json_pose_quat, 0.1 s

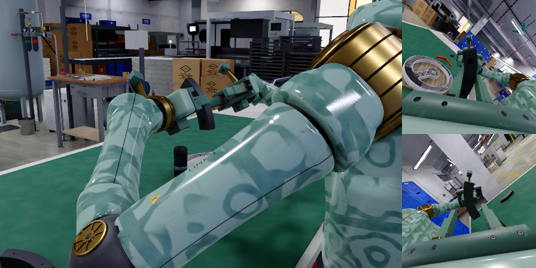R 450 -72 291, 0 100 0, 86 0 -50, 56. L 450 12 287, 0 -100 0, -87 0 50, 27. Base. Camera 33 648 417, 52 -82 -25, -84 -54 1
{"right": {"position": [0.450, -0.072, 0.291], "rotation": [0.613, -0.612, -0.353, -0.353], "gripper": 0.056}, "left": {"position": [0.450, 0.012, 0.287], "rotation": [0.610, 0.613, -0.356, 0.354], "gripper": 0.027}, "base": [0.000, 0.000, 0.000]}

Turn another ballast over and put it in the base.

{"right": {"position": [0.450, -0.071, 0.290], "gripper": 0.053}, "left": {"position": [0.449, 0.012, 0.288], "rotation": [0.612, 0.611, -0.356, 0.355], "gripper": 0.000}}
